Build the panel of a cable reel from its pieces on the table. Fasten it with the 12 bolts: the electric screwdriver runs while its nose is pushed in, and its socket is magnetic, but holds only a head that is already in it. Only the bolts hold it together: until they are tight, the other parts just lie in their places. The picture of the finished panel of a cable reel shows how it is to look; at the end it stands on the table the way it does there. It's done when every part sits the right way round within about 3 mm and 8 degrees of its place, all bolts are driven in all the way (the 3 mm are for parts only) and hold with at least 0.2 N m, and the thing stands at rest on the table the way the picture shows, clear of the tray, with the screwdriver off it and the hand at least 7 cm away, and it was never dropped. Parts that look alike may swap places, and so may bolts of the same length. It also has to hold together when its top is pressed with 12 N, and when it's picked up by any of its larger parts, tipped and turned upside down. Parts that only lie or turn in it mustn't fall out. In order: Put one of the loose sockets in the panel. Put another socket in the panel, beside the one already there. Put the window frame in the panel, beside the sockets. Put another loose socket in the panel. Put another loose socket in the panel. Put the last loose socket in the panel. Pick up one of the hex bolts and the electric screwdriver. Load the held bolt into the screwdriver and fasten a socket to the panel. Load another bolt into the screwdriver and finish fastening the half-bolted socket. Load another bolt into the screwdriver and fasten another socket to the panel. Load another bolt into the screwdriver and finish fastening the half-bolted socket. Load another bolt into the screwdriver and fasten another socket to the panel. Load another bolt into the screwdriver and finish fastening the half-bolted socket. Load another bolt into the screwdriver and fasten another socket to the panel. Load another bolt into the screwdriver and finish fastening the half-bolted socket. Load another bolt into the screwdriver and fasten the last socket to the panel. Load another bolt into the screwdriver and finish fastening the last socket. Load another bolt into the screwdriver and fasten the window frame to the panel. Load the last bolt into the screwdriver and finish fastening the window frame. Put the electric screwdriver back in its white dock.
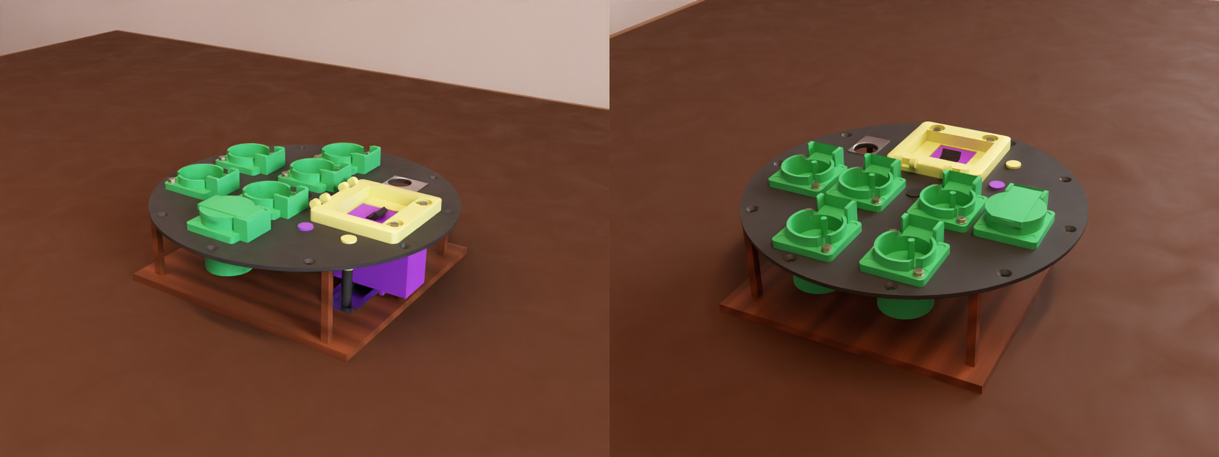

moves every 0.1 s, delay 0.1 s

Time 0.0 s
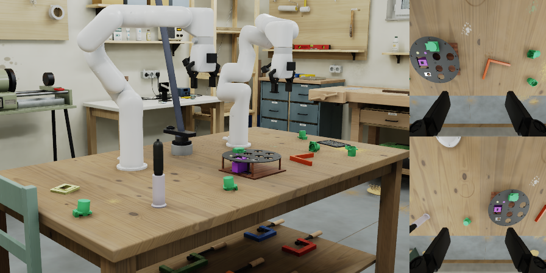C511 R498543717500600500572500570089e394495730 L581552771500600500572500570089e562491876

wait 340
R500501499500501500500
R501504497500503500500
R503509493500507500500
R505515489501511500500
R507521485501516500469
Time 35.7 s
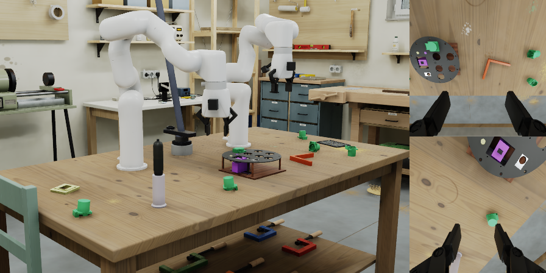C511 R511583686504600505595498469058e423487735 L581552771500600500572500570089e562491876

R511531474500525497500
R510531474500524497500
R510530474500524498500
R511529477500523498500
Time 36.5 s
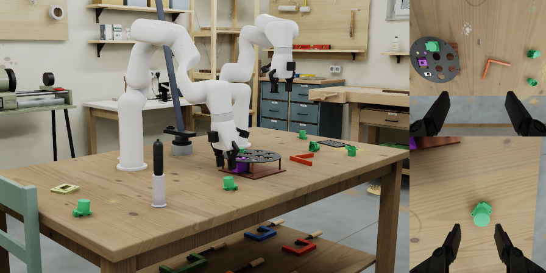C511 R519607667511599502555496417058e453493733 L581552771500600500572500570089e562491876

R502503499500503499500
hold
hold
hold
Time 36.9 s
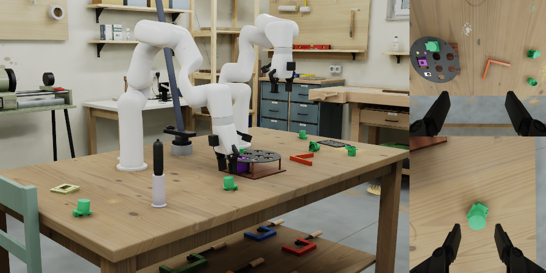C511 R520609665512599501550495413058e456494733 L581552771500600500572500570089e562491876

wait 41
R500501500
R501503500e505502503
R501507500
R502513500
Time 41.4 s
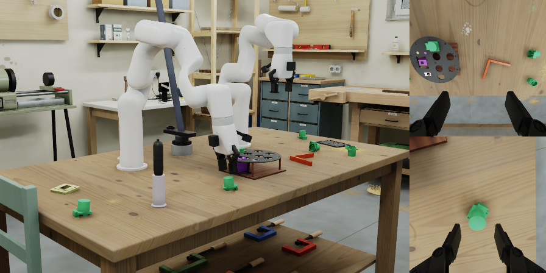C511 R520610665512599501550495414058e456494733 L581552771500600500572500570089e562491876

R502518499
R502519502
R501516501
R499512500
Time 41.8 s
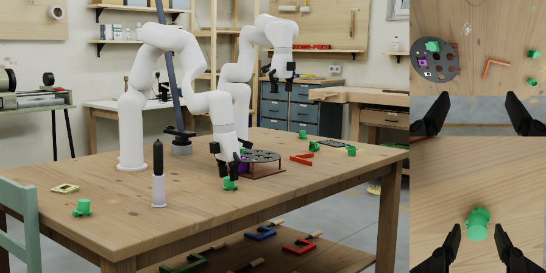C511 R521617666511599501550495414058e461497733 L581552771500600500572500570089e562491876

R499509500
R501504499
hold
hold
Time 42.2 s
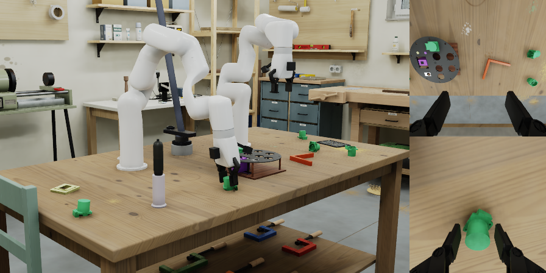C511 R521621665512599501550495414058e463499732 L581552771500600500572500570089e562491876

hold
R500500501500500500460
R500500501500500500460
R500500500500500500460
R500500500500500500460
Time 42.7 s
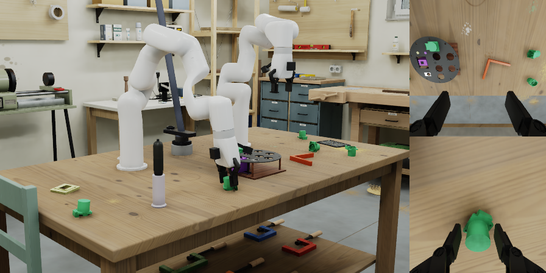C511 R521621666512599501550495414052e463499732 L581552771500600500572500570089e562491876

R500500500500500500460
R500500500500500500461
hold
hold
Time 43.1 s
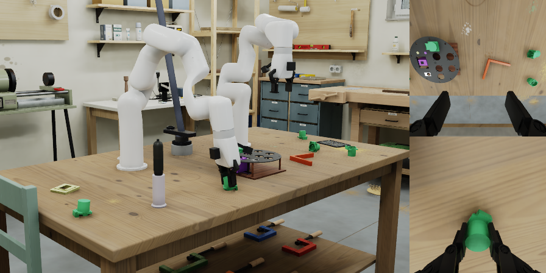C511 R521621666512599501550495414035e463499732 L581552771500600500572500570089e562491876

hold
hold
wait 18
R500497500 L499500498500499502500
R500493500 L499500496499497504500
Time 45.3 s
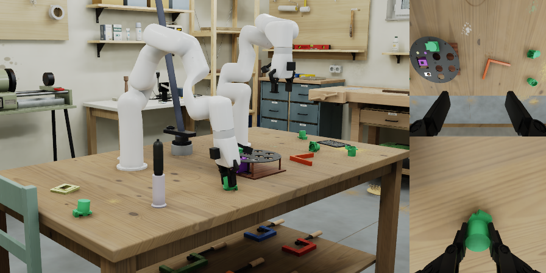C511 R521621666512599501550495414034e463499732 L581552771499600500572500570089e562491876

R501487502501500499500 L498500494498495506500
R503483505503500498500 L497499491497493509477
R505478508506501495500 L495500488497490512500
R508474513510501493500 L494500485497488514500
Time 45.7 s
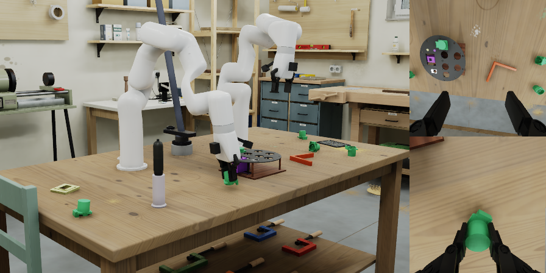C511 R522615667514599504550496413034e460497732 L580552768489599497565510575089e561491874

R511473519515501490500 L493499484496488515500
R514474526520501487500 L493498484495487516500
R515474528522501484500 L494500484495486517500
R516475528523501483500 L493500482495487516500
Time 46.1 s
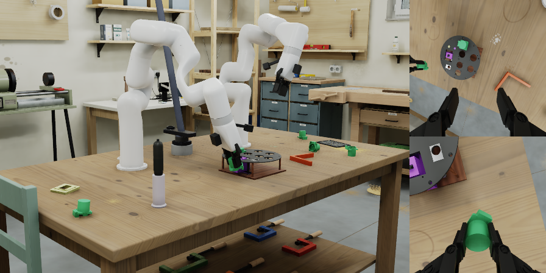C511 R527604676530592526548508413034e452493731 L577552761468594487545527585066e561490870

R517476529523501484500 L494500483495488516500
R518475530524501483500 L494500483495487516500
R518474530523501483500 L494500483496487516500
R517473530524501483500 L492500483496487517500
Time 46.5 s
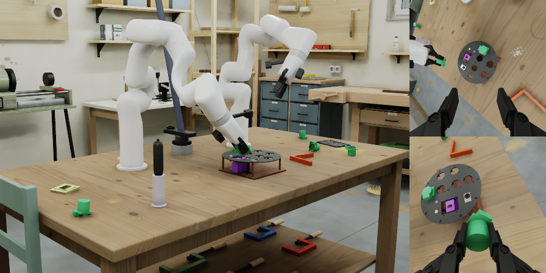C511 R534593688550569551551524417034e450493728 L574551753451583474521540589066e562490867

R518474530524501483500 L493500483495487517500
R518475529524501483500e512506493 L494499483495487516500e509503503
R518474529524501482500 L494499483495487516500
R517473527524501482500 L495499483495487516500
